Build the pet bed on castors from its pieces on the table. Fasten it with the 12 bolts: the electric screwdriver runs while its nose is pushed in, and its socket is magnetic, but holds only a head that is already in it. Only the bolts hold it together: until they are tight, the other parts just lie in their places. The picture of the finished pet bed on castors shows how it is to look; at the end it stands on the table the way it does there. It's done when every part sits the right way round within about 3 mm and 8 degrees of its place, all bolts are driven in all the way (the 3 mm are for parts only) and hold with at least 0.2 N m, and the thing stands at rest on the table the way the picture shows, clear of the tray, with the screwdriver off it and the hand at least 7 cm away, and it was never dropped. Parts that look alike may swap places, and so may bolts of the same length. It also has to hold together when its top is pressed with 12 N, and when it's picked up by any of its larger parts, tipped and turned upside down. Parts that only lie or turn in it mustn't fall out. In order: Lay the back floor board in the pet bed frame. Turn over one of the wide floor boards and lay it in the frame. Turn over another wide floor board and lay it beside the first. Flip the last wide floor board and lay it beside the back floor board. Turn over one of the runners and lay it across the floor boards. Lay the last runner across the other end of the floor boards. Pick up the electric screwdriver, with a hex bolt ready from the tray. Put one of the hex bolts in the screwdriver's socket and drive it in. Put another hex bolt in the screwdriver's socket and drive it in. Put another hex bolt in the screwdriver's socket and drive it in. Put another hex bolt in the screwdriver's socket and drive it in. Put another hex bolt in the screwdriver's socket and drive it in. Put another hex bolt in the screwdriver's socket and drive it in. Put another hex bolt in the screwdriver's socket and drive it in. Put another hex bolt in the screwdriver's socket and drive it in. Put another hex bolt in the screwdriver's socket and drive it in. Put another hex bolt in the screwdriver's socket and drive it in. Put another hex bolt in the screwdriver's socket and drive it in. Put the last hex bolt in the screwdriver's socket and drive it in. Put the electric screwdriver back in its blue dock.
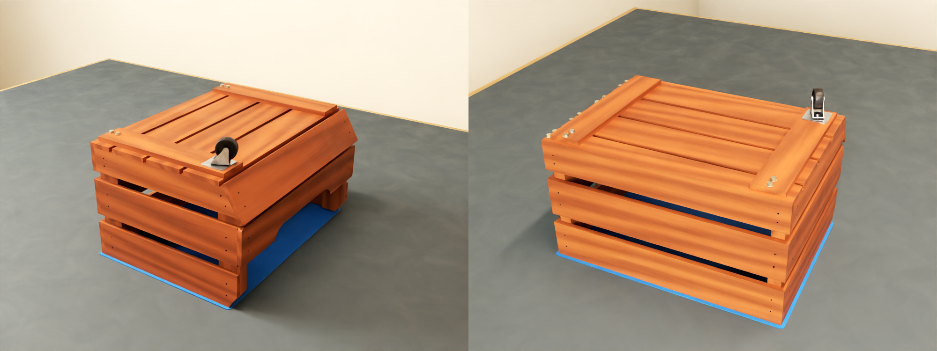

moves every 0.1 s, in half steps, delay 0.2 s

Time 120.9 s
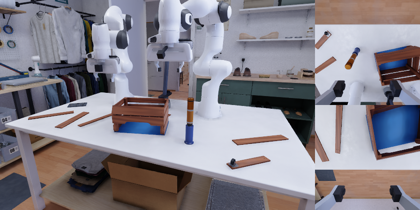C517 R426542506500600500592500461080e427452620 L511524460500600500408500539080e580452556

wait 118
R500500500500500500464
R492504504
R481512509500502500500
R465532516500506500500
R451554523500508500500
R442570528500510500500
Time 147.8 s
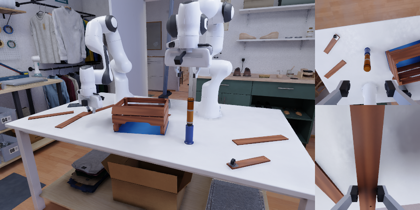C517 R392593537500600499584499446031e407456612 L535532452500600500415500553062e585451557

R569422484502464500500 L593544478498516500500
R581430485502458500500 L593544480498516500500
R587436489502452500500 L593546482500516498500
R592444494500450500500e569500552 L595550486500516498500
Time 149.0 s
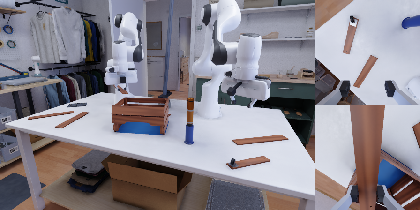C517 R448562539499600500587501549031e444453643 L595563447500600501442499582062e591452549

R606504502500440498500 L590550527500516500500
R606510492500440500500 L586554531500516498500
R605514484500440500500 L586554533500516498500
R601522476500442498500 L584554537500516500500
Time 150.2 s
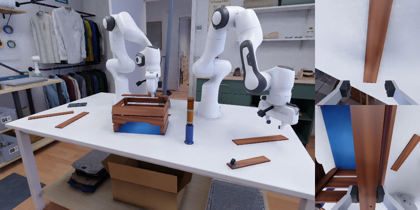C517 R492570533500600500516500599031e430455611 L649598470499600500476500597062e601461529

L536538524500506500500
L519520511
L508508504
L502500500500500498500
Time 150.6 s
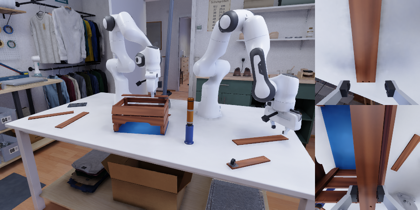C517 R492571533500600500517500599031e430455611 L658607476499600500482500598062e608466523

hold
hold
hold
hold
hold
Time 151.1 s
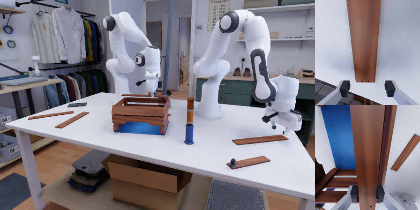C517 R492571533500600500517500599031e430455611 L658607476500600500482500598062e608466523

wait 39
R502502504 L498500496
R505508510 L494500492
R507512516 L494500492
R509514519
R509514519 L500500498
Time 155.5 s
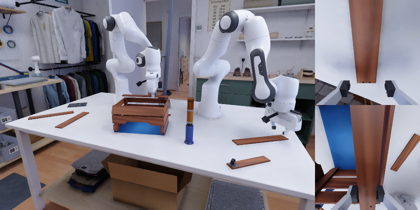C517 R493572535500600500517500599031e430455611 L657607475500600500482500598062e607466523

R509512517
R505510512
R502508506500498500500
R500506502
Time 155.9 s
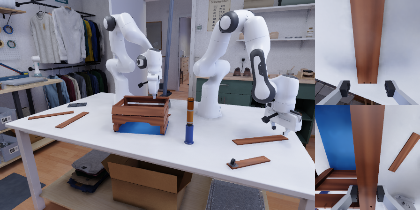C517 R494575538500600500517500599031e431455610 L657607475500600500482500598062e607466523

R502504502500498500500
R502504500
R500504500500500500500
R500504498500502500500
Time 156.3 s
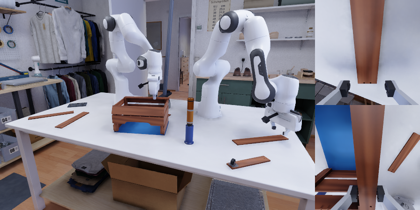C517 R495576539500600500515500599032e431456610 L657607475500600500482500598062e607466523

R498504498500504500500
R498504498500504500500
R498504498500504500500
hold
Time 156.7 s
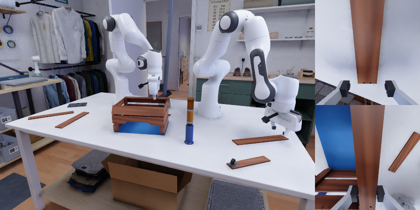C517 R495576538500600500516500599031e431456609 L657607475500600500482500598062e607466523

R498504500
R498506502500500500500
R498506504500498500500
R498506504500496500500
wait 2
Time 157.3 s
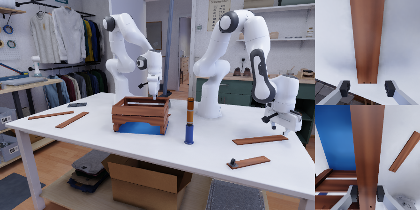C517 R494576538500600499517501599032e431456609 L657607475500600500482500598062e607466523

R498506502502500500500
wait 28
R498504502 L494504500
R498498500500500502500 L486510499
R498496500 L478518495
R500498500500498502500 L472522494
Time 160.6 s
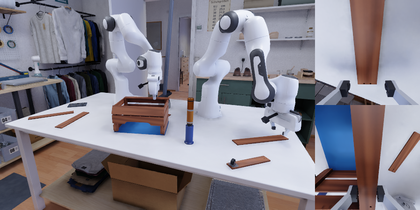C517 R494575538500600500517500599031e431456610 L656608475500600500482500598062e607466522

R500502502500496500500 L470524494
R502504502500496500500 L476522495
R502504502 L484520497
R500504500500502500500 L492516498
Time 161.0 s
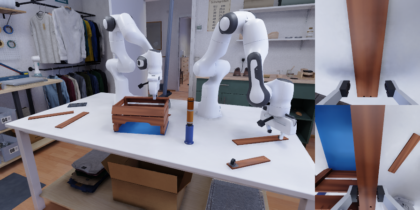C517 R494575538500600499515501599031e431456610 L650612473500600500482500598062e606468519

L496512500
R500504498502506500500 L500508500
L500506500
R498506498500506500500
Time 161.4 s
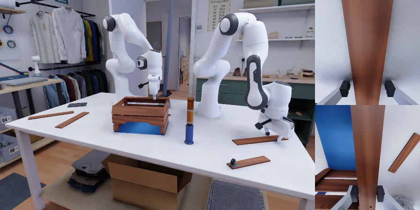C517 R495576538500600500516500599031e430456609 L649615473500600500482500598062e607470517

R496506500 L500500500500500500460
R496506502500502500500 L500500500500500500460
R496506504500500500500 L500500500500500500460
R496506504502496500500 L500500500500500500460
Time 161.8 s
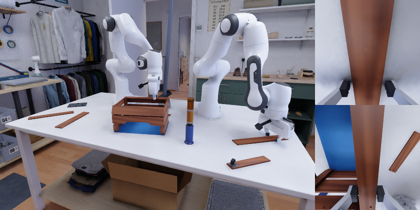C517 R494576538500600499518501598031e430456609 L649615473500600500482500598049e607470517

R498506504 L500500500500500500490
R500506504500496500500 L500500500500500500490
L500500500500500500490
R500508502502500502500
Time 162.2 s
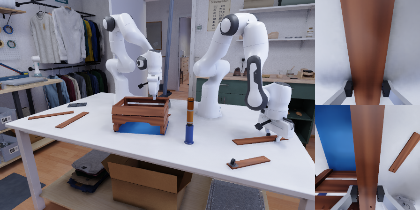C517 R494576538500600499516501599031e431456609 L649615473500600500482500598048e607470517

hold
hold
hold
hold
hold
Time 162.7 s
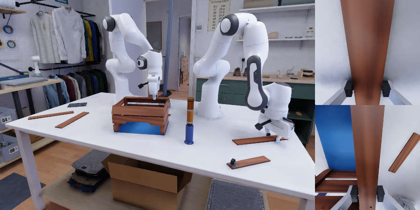C517 R494576538499600500516500599031e430456609 L649615473500600500482500598048e607470517

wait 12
R500504500
R500498500
R498496502500500502500
hold
R500502502500496502500
R502504502
R502504502500498500500
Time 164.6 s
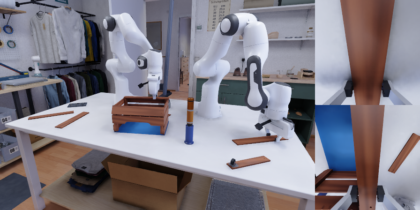C517 R494575538498600500516500599031e431456609 L649615473500600500482500598048e607470517

R500504500500500500500
R500504498500504500500
R500504498500506500500
R498504498500506500500
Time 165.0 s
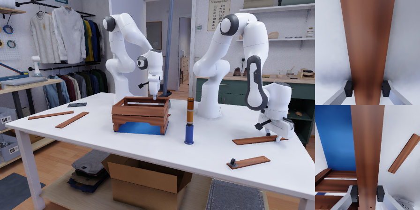C517 R494576538499600500515500599031e431456609 L649615473500600500482500598048e607470517

R496504498500508500500
hold
R496506500500502500500
R496506502500498500500
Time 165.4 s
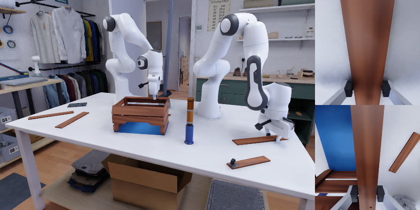C517 R494576538498600500518501598032e431456609 L649615473500600500482500598048e607470517

R496506504502496500500
R498506504500494500500
R498506504500494500500
hold
R500506500502500502500
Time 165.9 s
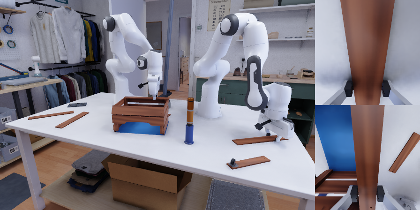C517 R494576538499600499517501599032e431456609 L649615473500600500482500598048e607470517

hold
R498506500500500500500
hold
hold
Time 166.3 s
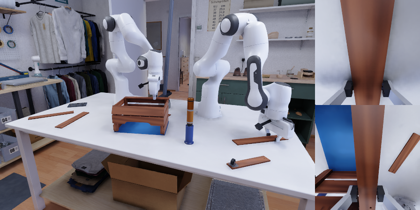C517 R494576538498600500516500599032e431456609 L649615473500600500482500598048e607470517

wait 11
R498504500
R498498500502500502500
R500496502
R500498502500496502500
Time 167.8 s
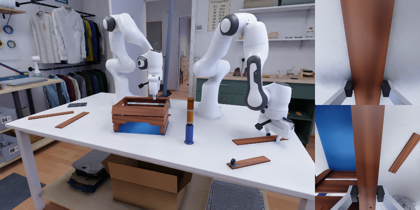C517 R494576538498600500516500599031e431456609 L649615473500600500482500598048e607470517

hold
R502504502500496500500
hold
R500504500500500500500
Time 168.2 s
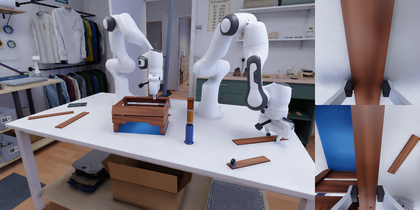C517 R494575539497600500515500599031e431456609 L649615473500600500482500598048e607470517

R500504498500504500500
R500504496500508500500
R498504496500508500500
R496504498500508500500
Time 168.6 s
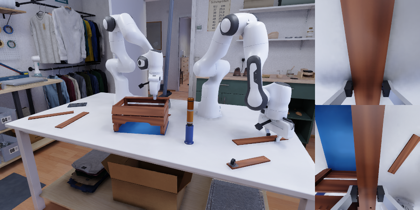C517 R495576538498600500515501599032e431456608 L649615473500600500482500598048e607470517

hold
R496504500502502500500
R496506502502498500500
R496506504500494500500
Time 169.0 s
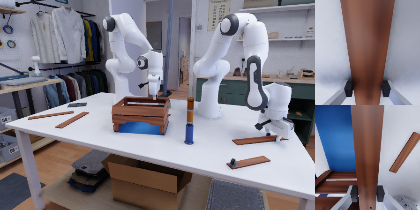C517 R494576538498600500518501598031e431456608 L649615473500600500482500598048e607470517

R498506506500492500500
hold
R500506502
R500506500500500502500
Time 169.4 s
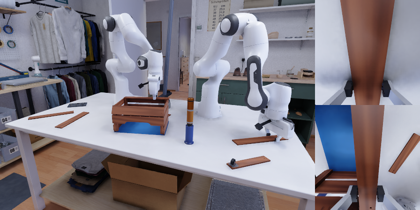C517 R494576538498600500516501599032e431456609 L649615473500600500482500598048e607470517

R500506500500502502500
hold
hold
hold
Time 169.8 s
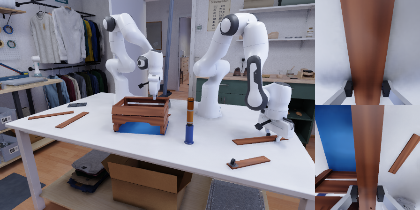C517 R494576538497600500516501599031e431456609 L649615473500600500482500598048e607470517

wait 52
R500500500
R498496500
R492494500
R488494503502500502500
R488500503
